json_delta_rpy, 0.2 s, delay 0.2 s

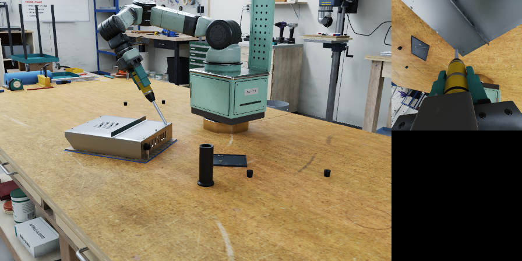R 366 -52 973, -30 42 -86, -14 -91 -39, 36. Camera 1094 1133 1217, -61 -74 -29, -78 63 1

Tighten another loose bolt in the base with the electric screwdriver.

{"arm": {"position": {"x": -0.3, "y": 0.0, "z": 0.6}, "grip": 0.28}}
